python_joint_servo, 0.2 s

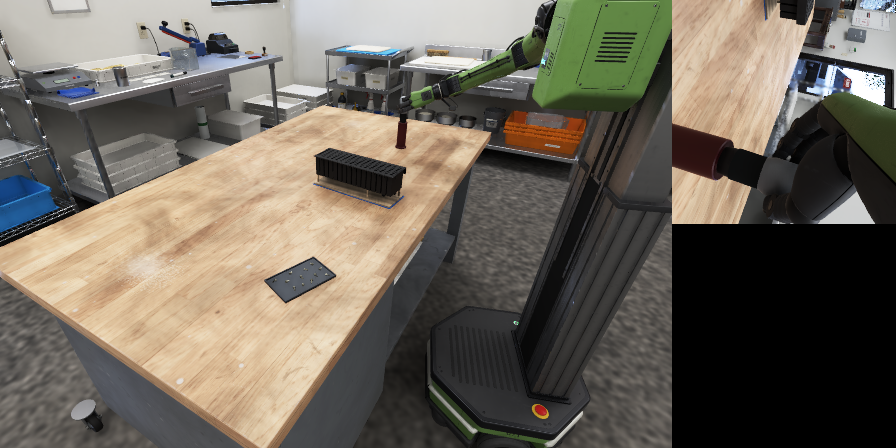R joints -23 69 63 29 -4, 447 -653 170, 69 -55 -47, 62 78 0, 26, tips 15 25 124, 24 67 125, 6 65 125, -10 41 60. Torso joints 756. Base. Camera 411 955 606, 17 -83 -54, -98 -20 0
arm.servo_j([-0.394, 1.211, 1.098, 0.507, -0.062])
arm.gripper.move(0.026)
arm.move_thumb(0.015, 0.025, 0.124)
arm.move_index(0.024, 0.067, 0.125)
arm.move_middle(0.006, 0.065, 0.125)
arm.move_ring(-0.010, 0.041, 0.060)
torso.move(0.756)
base.move(0.000, 0.000, 0.000)

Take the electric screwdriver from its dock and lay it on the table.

arm.gripper.move(0.012)
arm.move_thumb(0.018, 0.052, 0.115)
arm.move_index(0.022, 0.053, 0.121)
arm.move_middle(0.005, 0.054, 0.120)
arm.move_ring(-0.010, 0.042, 0.057)
base.move(0.000, 0.000, -0.001)
